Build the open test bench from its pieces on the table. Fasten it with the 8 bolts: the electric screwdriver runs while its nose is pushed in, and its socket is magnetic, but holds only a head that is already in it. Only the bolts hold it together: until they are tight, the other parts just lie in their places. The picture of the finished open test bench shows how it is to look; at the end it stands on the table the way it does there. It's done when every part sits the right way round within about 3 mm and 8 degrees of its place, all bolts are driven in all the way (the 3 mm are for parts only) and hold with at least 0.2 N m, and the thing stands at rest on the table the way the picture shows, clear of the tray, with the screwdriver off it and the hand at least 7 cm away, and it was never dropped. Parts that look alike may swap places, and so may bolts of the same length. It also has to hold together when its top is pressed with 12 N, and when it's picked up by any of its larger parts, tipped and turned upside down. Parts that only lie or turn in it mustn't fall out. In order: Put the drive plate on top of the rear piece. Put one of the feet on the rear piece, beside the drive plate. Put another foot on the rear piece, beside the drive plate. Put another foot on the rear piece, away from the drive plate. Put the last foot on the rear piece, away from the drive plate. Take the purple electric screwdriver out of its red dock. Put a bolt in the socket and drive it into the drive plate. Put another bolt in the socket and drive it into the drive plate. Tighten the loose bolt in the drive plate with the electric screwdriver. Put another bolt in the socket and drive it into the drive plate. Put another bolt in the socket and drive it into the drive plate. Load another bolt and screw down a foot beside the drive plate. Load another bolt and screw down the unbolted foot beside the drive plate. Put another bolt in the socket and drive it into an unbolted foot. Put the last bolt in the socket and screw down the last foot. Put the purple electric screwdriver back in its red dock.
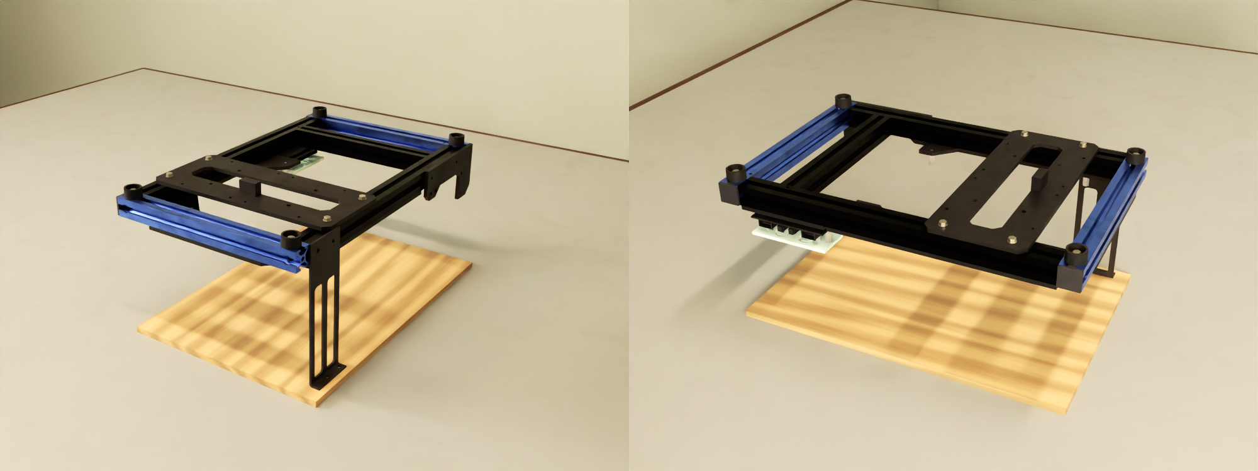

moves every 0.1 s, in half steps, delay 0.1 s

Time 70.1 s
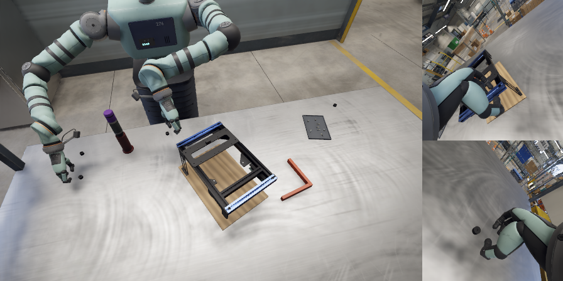C551 R357678357500600502517502402016t514519591i514559591m505537562e320618442 L462642378499600491437506577012t515478591i514443592m506463562e513586436

hold
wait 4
R503496503499500496500
R503496503502500491500
R503498503504500481500
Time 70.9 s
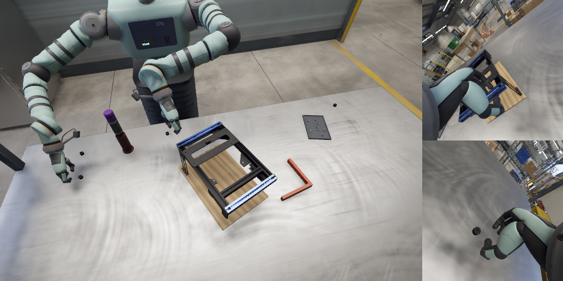C551 R358678357502600502518501402016t514519591i514559591m505537562e320618442 L462642378499600491437506577012t515478591i514443592m506463562e513586436

R507500505506500472500
R507500505507500466500
R509498502508500461500
R509500504507500459500
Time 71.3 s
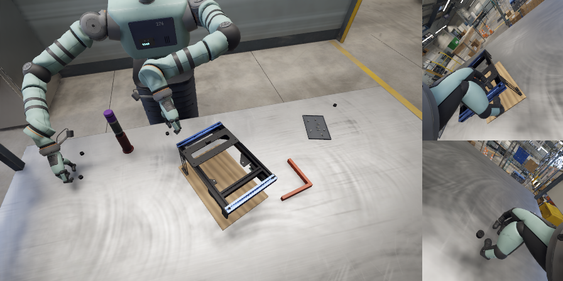C551 R359679358524597507518502402016t514519591i514559591m505537562e319619443 L462642378499600491437506577012t515478591i514443592m506463562e513586436

R507502505507500459500
R509502504507500459500
R512502506509500459500
R510504506508500461500
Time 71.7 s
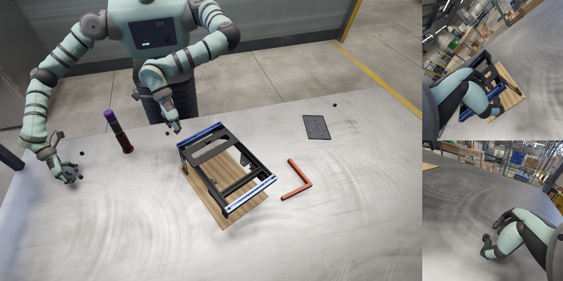C551 R362680358553584512519503402016t514519591i514559591m505537562e321626444 L462642378499600491437506577012t515478591i514443592m506463562e513586436

R509506504506500464500
R507508505504500472500
R505510503502500483500
R503510503502502491500
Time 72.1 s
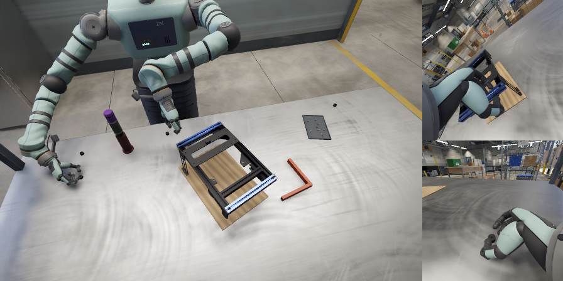C551 R364682359571569516520502402016t514519591i514559591m505537562e327634444 L462642378499600491437506577012t515478591i514443592m506463562e513586436

R503506503
R503502503
hold
hold
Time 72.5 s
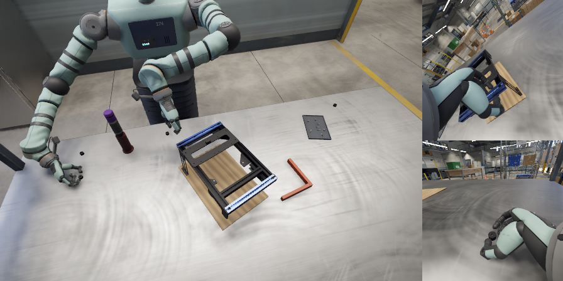C551 R364684359573567516519502402016t514519591i514559591m505537562e329635444 L462642378499600491437506577012t515478591i514443592m506463562e513586436

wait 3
R500500502
R500502502
R503502503
R503502503
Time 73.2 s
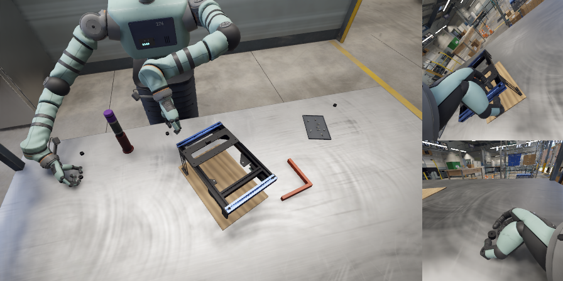C551 R364685359573567516519502402016t514519591i514559591m505537562e330636443 L462642378499600491437506577012t515478591i514443592m506463562e513586436

R500502502
R500500502
hold
Rt499500500i500501501
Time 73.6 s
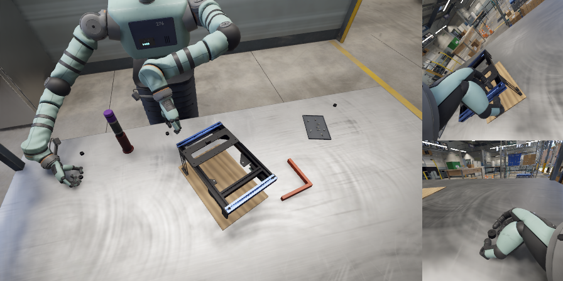C551 R364685359573567516519502402016t515519591i514559591m505537562e330636443 L462642378499600491437506577012t515478591i514443592m506463562e513586436

hold
Ri499501501
Rt498500500
Rt499505500i500496501
Rt500505500
Ri500495500
Rt500503500i501495500
Ri501495500
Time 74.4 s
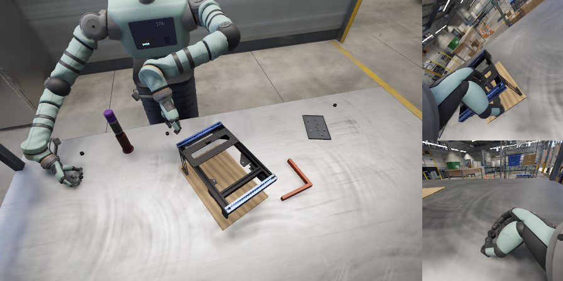C551 R364685359573567516519502402010t515523591i514555592m505537562e331636443 L462642378499600491437506577012t515478591i514443592m506463562e513586436

R501496504500498502500t500502500i501495500
R503494503499500506500t499502500i500495500
R503490503497500513500t500499499i500499499
R501488504495500522500t500501498i500498498m500500499
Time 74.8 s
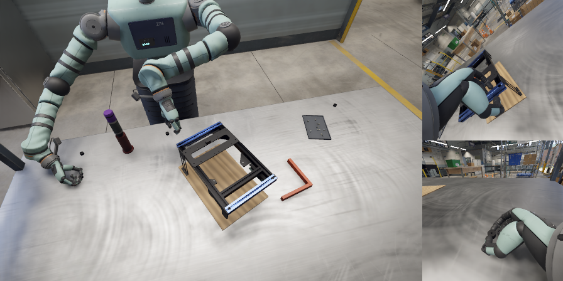C551 R364685359570569516519503402006t515525591i515550592m505537562e330636443 L462642378499600491437506577012t515478591i514443592m506463562e513586436

R503488503494500530500m500500497
R503490503493500534500t500503499i500497499
R502492502491500535500m500500497
R502492502491500535500m500500497
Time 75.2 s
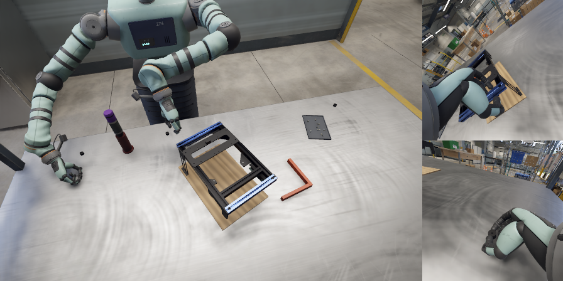C551 R364684359552584512519503402006t515525590i515550591m505537560e324630445 L462642378499600491437506577012t515478591i514443592m506463562e513586436

R503494503494500536500e488460484
R503494503494500536500m500500498
R503494503493498534500
R503494503493498534500m500500499
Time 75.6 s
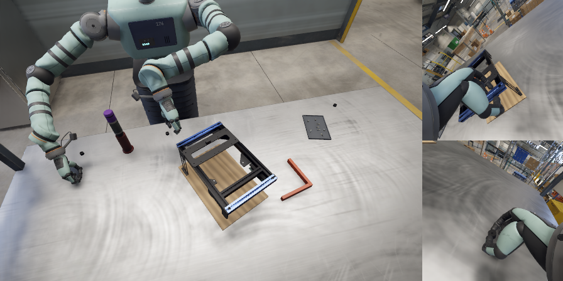C551 R363684359531595508518502402006t515525590i515550591m505537557e321622443 L462642378499600491437506577012t515478591i514443592m506463562e513586436

R503494503492500537500
R503494503492500537500
R502494502492500537500
R502498502492500537500
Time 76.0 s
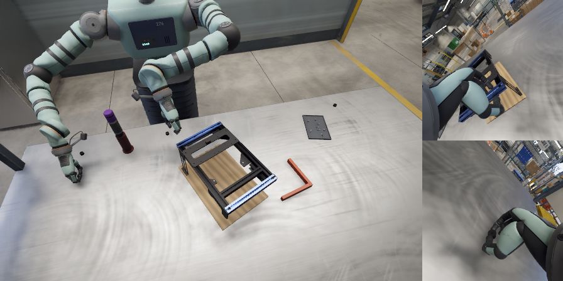C551 R363683359501600502518502402005t515526590i515550591m505537556e321619441 L462642378499600491437506577012t515478591i514443592m506463562e513586436

R502496502492500537500
R505496503494500536500
R505498503493500534500
R503498503491500535500
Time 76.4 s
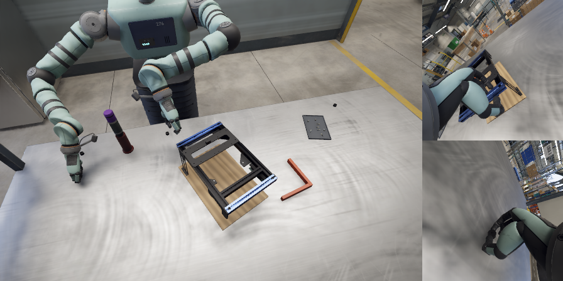C551 R362683359474596497518501402005t515526590i515550591m505537556e324621438 L462642378499600491437506577012t515478591i514443592m506463562e513586436

R503498503492500537500i501497499
R502498502492500537500
R502498502494500536500e531514483
R503500503495500532500
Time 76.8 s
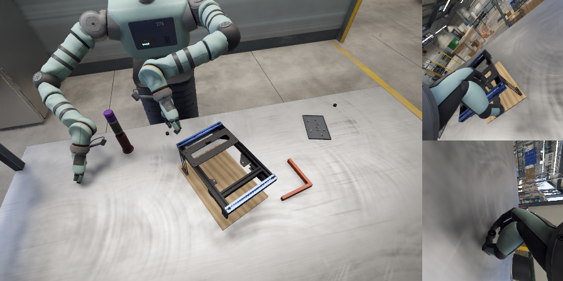C551 R362683359449586491517500402005t515526590i516550592m505537556e329625436 L462642378499600491437506577012t515478591i514443592m506463562e513586436

R503502503493500524500
R503502503496500517500
R503502503
R500502502t500501500i500498500
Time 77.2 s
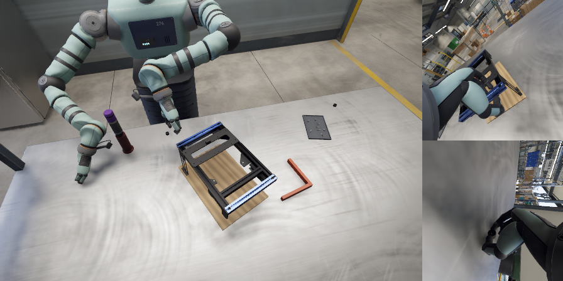C551 R362683358436576488518500402005t515526590i516550591m505537556e334628434 L462642378499600491437506577012t515478591i514443592m506463562e513586436

R500502502500500500500t501500500i500500501
Rt500499500i500501500
Rt500498500i500502500
Rt500497500i500503500
